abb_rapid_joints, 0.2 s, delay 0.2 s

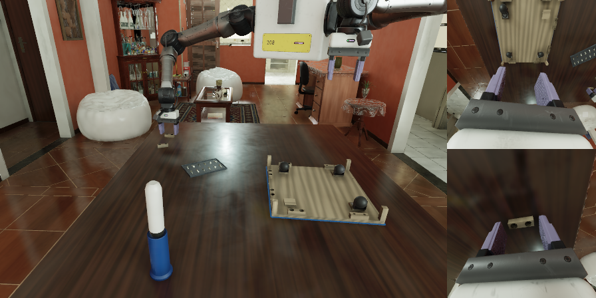R joints 35 75 -82 103 -118 50 15, 325 -465 30, 0 0 -100, 39 -92 0, 61. L joints 102 61 -103 117 94 -86 -110, 453 298 368, 0 0 -100, 26 -97 0, 55. Torso joints 428. Base. Camera 1255 418 466, -79 -48 -39, -53 85 1
T_ROB_R: MoveAbsJ [35.1,74.9,-82.3,102.8,-118.5,50.2,14.8], vmax, fine, tool0;
T_ROB_R: g_MoveTo 60.6;
T_ROB_L: MoveAbsJ [102.2,61.4,-102.6,117.5,94.5,-85.9,-109.8], vmax, fine, tool0;
T_ROB_L: g_MoveTo 55.3;
Set_torso [427.6];
Set_base [0.0,0.0,0.0];

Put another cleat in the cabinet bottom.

T_ROB_R: MoveAbsJ [34.2,73.2,-82.6,100.6,-119.2,49.1,14.3], vmax, fine, tool0;
T_ROB_R: g_MoveTo 56.7;
